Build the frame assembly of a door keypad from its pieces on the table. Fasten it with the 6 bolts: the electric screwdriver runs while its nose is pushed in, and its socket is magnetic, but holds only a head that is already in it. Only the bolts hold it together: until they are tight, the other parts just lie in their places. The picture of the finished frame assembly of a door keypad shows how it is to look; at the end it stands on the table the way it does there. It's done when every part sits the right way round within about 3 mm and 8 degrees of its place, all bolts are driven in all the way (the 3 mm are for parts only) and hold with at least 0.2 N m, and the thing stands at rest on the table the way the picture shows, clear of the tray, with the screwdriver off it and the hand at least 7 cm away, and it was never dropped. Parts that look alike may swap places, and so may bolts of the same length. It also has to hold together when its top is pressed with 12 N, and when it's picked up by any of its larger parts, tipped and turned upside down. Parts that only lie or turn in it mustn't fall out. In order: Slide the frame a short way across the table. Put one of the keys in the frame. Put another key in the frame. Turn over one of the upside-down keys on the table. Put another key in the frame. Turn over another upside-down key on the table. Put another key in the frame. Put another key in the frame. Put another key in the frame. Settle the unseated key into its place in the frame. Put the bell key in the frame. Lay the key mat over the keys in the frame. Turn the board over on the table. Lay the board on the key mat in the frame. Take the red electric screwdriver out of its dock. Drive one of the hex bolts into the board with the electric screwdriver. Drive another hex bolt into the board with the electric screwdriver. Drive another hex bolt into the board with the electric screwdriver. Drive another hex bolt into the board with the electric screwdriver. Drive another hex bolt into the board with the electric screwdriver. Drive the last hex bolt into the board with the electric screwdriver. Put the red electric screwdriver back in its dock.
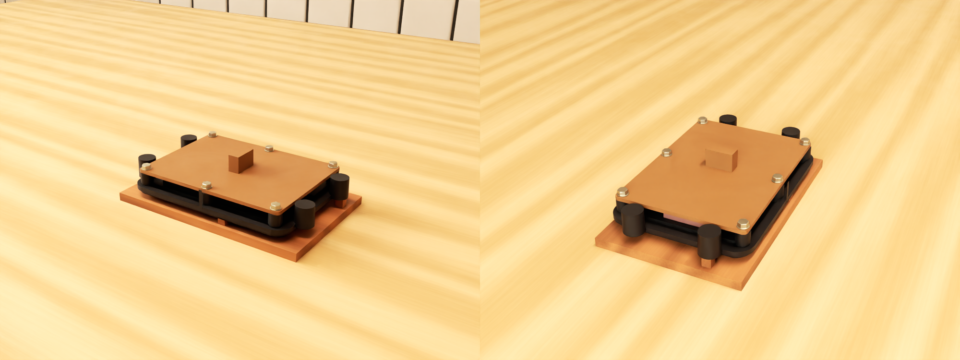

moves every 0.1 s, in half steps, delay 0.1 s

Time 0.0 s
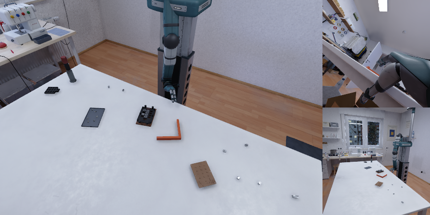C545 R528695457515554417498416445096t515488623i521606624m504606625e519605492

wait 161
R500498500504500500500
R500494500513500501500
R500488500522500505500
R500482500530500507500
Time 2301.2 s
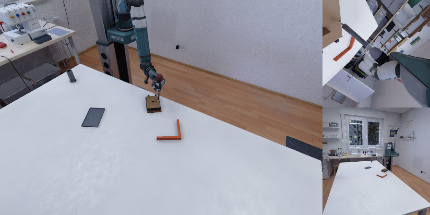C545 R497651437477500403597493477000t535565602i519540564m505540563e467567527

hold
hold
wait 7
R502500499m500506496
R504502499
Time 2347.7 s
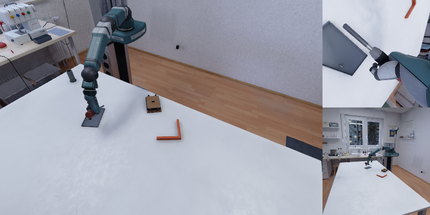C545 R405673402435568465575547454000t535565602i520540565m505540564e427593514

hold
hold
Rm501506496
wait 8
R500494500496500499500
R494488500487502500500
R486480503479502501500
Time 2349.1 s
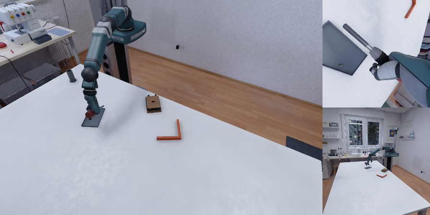C545 R405673402435567464575547453000t535565602i520540565m506540564e427592514

R483474506472502504500
R481472507468502505500
R482474508467504503500
R482476510467504503500
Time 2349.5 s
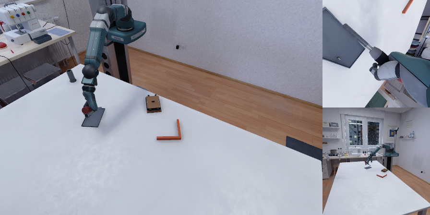C545 R401668402433557453573538443000t535565602i520540565m506540564e425580516

R481478513468502505500
R482478515468502505500
R482478515468502505500
R483482517468502505500
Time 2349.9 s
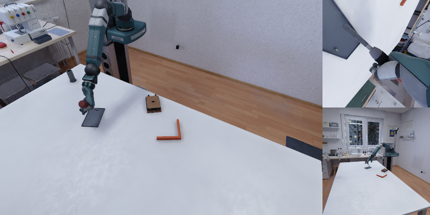C545 R396662404430542442570525433000t535565602i520540565m506540564e424573519

R481484519466502506500
R481486519467502507500
R482488521467502507500i501509494m500506495
R484490520468504507500
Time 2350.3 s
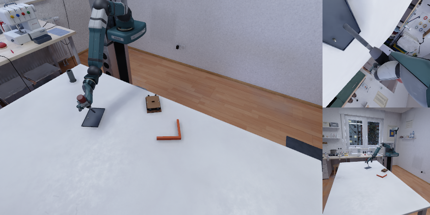C545 R392658408427523436567511427000t535565602i520540564m506540564e422573519

R484494520470502506500
R487496517474502505500
R489500512480502505500
R492498507488502502500
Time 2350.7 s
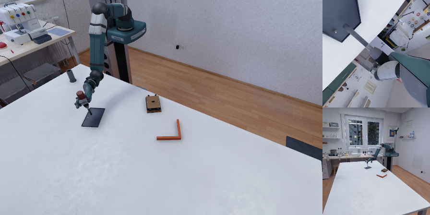C545 R389656412425505434566497425000t535565602i520540564m505540563e420578518

hold
R501498502498500501500
hold
hold
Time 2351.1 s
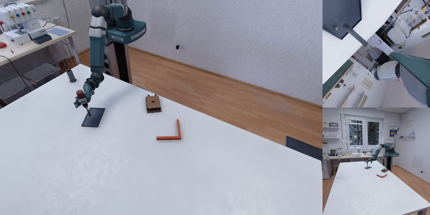C545 R388656413424500434565494425000t535565602i520540564m505540563e419580517

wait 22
Ri502509494m499506496
hold
hold
Rm500506496
Ri501509494
hold
R493502498
R485506494502502499500m501506496
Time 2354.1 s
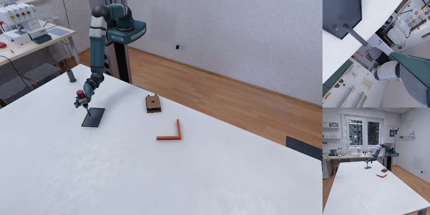C545 R388656413424500434565494425000t535565602i520540565m505540564e419580517

R483508493
R488508496
R494508502499500498500
R499504504
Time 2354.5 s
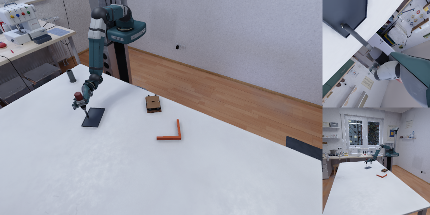C545 R385658411424500436564494424000t535565602i521540565m506540564e418583517

R505502509m500506495
R509502514
R513500519
R515498520500498500500i501509494
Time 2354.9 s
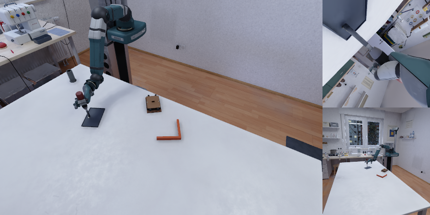C545 R387659414424500435565494424000t535565602i521540565m506540563e418582517

R518498521
R518498521500498500500
R517498519500498500500
R516498522
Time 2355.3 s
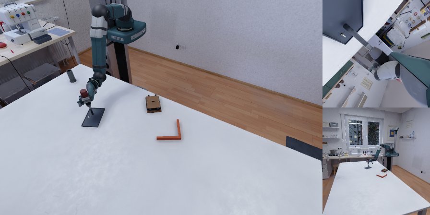C545 R391658418425500434566494425000t535565602i520540565m506540563e420579518

R516498522500498500500
R514498523
R514498521
R515498520501498497500
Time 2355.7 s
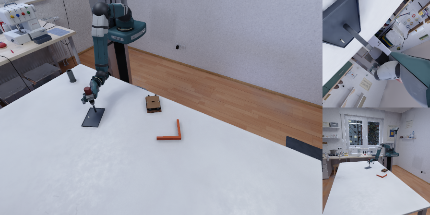C545 R394658423426500433567494426000t535565602i520540565m506540563e421577518

R512500515
R505500507500500500500
R500496500
R499492498
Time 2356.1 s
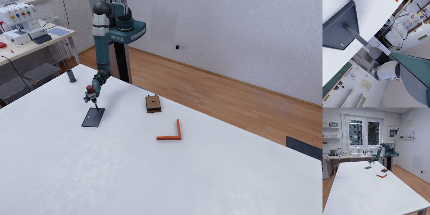C545 R396658425426500432568494427000t535565602i520540565m506540563e422575518

R500490500
R501488502
R504488501
R510490499502498499500
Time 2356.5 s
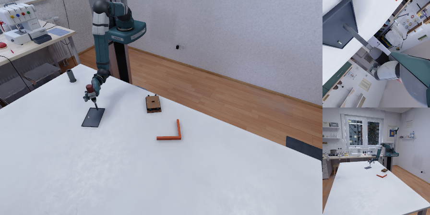C545 R396656425426500432568494427000t535565602i520540565m506540563e422574519

R515492499
R515496499499498498500
R510498499499498498500
hold
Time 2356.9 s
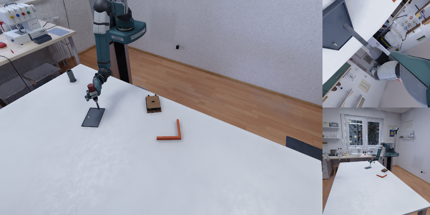C545 R399655425428500431569494428000t535565602i520540565m506540563e423573519

hold
R501500502
hold
hold
Ri500509494
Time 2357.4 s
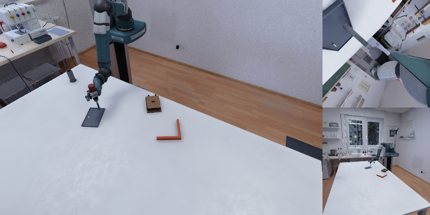C545 R400655425428500431569494428000t535565602i520540565m506540563e424573519

hold
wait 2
Rm500506496
Ri502509494
hold
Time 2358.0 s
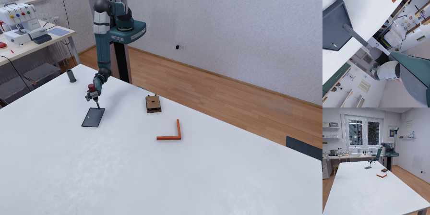C545 R400655425428500431569494428000t535565602i519540564m505540564e424573519

hold
hold
R500498500
hold
hold
hold
hold
Rm500506495
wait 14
Rm501506495
hold
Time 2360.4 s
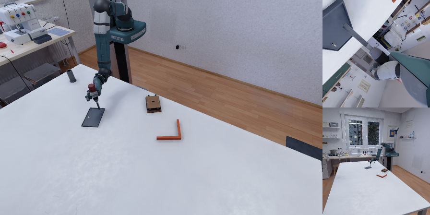C545 R400655425428500431569494428000t535565602i520540564m505540564e424573519

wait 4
Rm500506496
hold
R490498491500502500500
R477498476
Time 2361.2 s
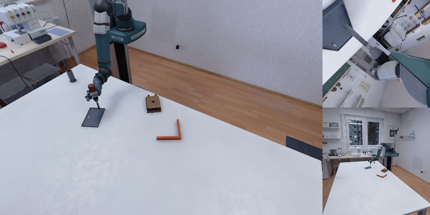C545 R400655425428500431569494428000t535565602i520540564m506540563e424573519

R467500465502504499500
R462500458501504497500
R465498461499504498500
R473498471
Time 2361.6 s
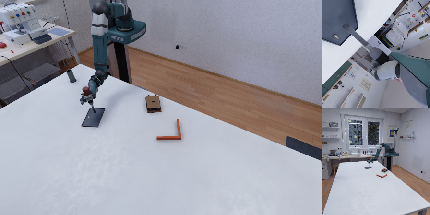C545 R393655418426500433567494426000t535565602i520540564m506540564e421577518

R485498482502502499500
Rm499506496
hold
hold
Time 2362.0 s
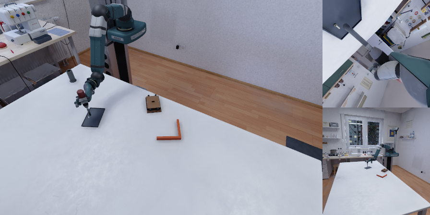C545 R389655413425500434565494425000t535565602i520540564m505540564e420579518

hold
hold
Rm501506495
hold
hold
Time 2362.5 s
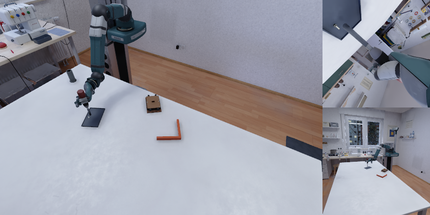C545 R389655413425500434566494425000t535565602i520540564m505540564e420579518

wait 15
Rm500506496
hold
hold
hold
hold
R498498501
R489500500499502498500
R478504497
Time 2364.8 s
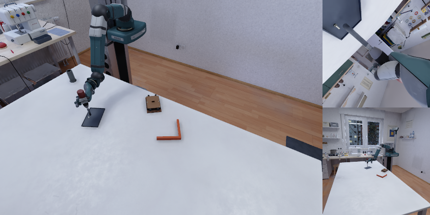C545 R389655413424500434565494425000t535565602i520540564m505540564e420579518

R473506495500504500500
R473506495502504499500i502509495
R482510498
R494514500
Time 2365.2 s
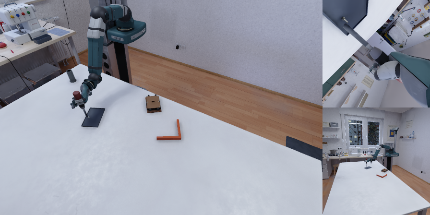C545 R383657412423500437563494423000t535565602i521540565m505540564e417582517

R504510501i501509494
R509504501
R511500502500498500500
R513498502
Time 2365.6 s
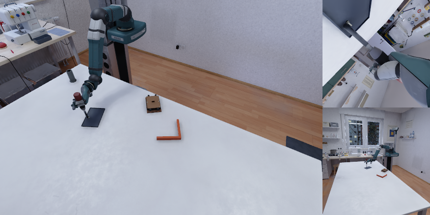C545 R384659413423500436564494423000t535565602i521540565m506540564e417584517

R513498500m499506495
R511500500499498498500
R512500498
R513498495502498499500i501509494m500506495
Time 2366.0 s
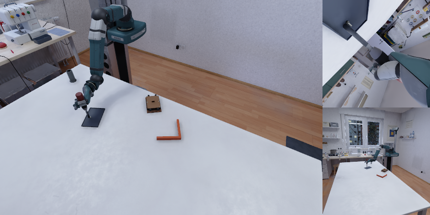C545 R386659412424500435565493424000t535565602i521540565m505540564e418584517

R513498494502498499500
R510498492
R509500490
R509500490500498500500
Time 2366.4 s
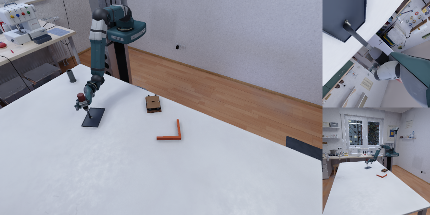C545 R389659411425500434566494425000t535565602i520540565m505540564e419584516

R507500491i501509494
R503498490m501506495
R502496489
R500498489
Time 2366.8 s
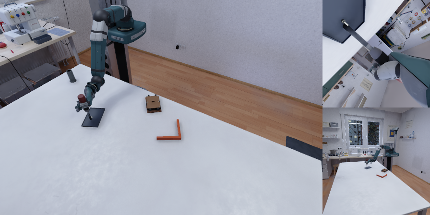C545 R390659408425499434566494425000t535565602i520540565m505540564e420585516

R499498490
R499498490501500497500
R497498491
R495498491
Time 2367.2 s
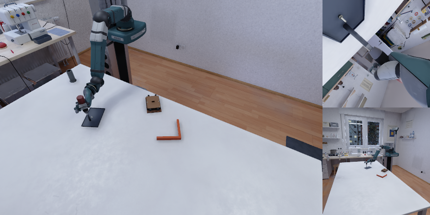C545 R389659406425500434566494425000t535565602i520540565m506540563e420587516

R491498493m500506495
R492500494
R490498495500500500500
R490498497500502500500
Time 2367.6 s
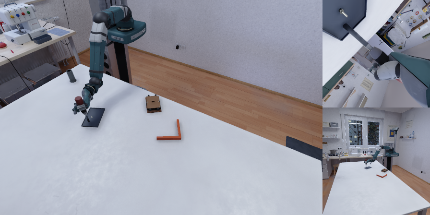C545 R388659404425500434566494425000t535565602i520540565m506540563e420588515

R489498500
R489498500
R494498500
hold
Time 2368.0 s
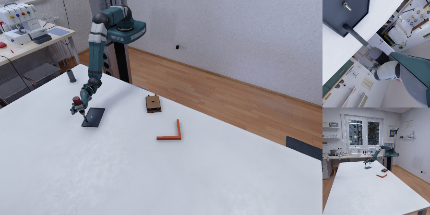C545 R385659404424500435565494424000t535565602i520540565m506540563e419589516

hold
R500496500
R500492500
R501488502
R503484503
R505484502
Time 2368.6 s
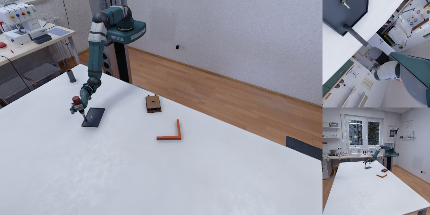C545 R385658404424500435565494424000t535565602i520540565m506540563e419588516

R508490504
R508494504
Rm499506495
hold
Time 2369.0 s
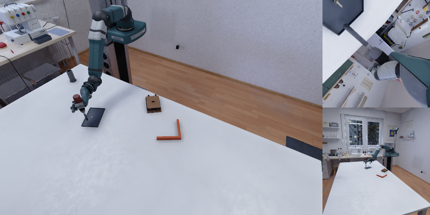C545 R387656405424500434565494425000t535565602i520540565m506540563e419585516

hold
hold
hold
hold
Rm501506496
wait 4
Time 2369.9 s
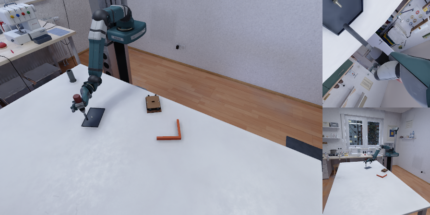C545 R387656405424500434565494425000t535565602i520540565m505540564e419585516

hold
hold
hold
hold
hold
Rm500506495
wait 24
Ri501509493
hold
hold
hold
hold
Ri501509494
hold
hold
hold
hold
hold
hold
hold
hold
Ri502509494
hold
hold
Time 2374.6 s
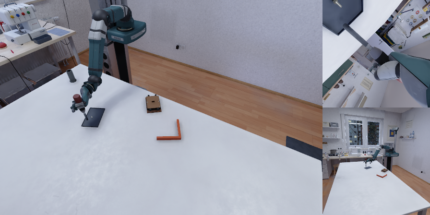C545 R387656405424500434565494425000t535565602i520540564m505540563e419585516

hold
hold
Ri501509494m500507496
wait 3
Ri501509494
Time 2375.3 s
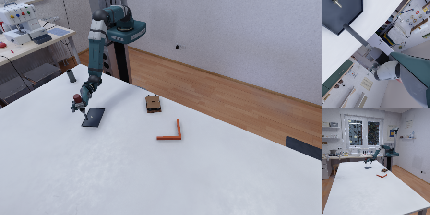C545 R387656405424500434565494425000t535565602i520540565m505540564e419585516

hold
hold
hold
hold
hold
hold
hold
hold
Rm500506495
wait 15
Ri500509494
hold
hold
hold
hold
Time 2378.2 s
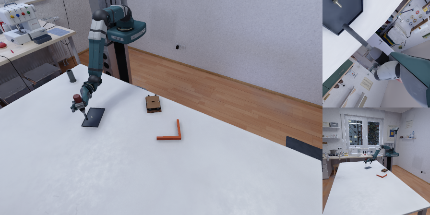C545 R387656405424500434565494425000t535565602i519540564m505540564e419585516

Ri502509494
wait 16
Rm501506495
hold
hold
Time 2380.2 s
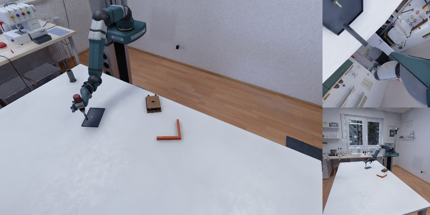C545 R387656405424500434565494425000t535565602i520540564m505540564e419585516

hold
hold
hold
Rm500506496
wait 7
Rm499506496
hold
hold
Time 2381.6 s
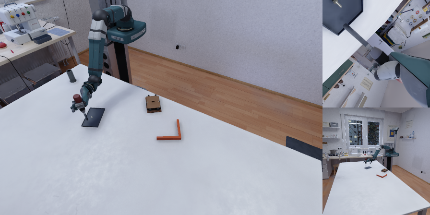C545 R387656405424500434565494425000t535565602i520540565m505540564e419585516

hold
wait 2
Rm501506495
R503496501
R505488509
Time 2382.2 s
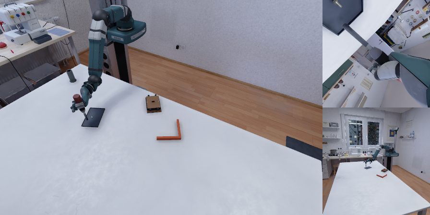C545 R387656405424500434565494425000t535565602i520540565m505540564e419585516

R510480518
R517484530499498498500
R523494541
R523500543502498499500
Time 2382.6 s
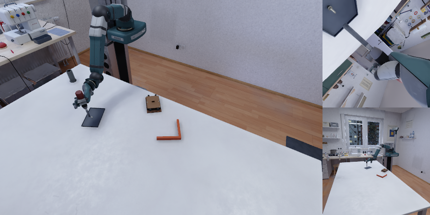C545 R390653410425500434566493425000t535565602i520540565m506540564e420580517

R519500536
R509498520
hold
hold
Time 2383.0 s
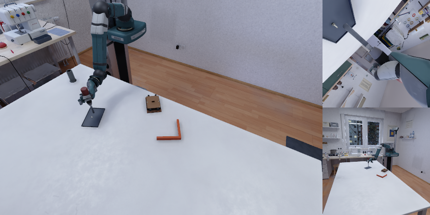C545 R394653416426500433567494426000t535565602i520540565m506540564e422575518

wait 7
Rm500506495
hold
hold
hold
hold
Ri502509494
hold
hold
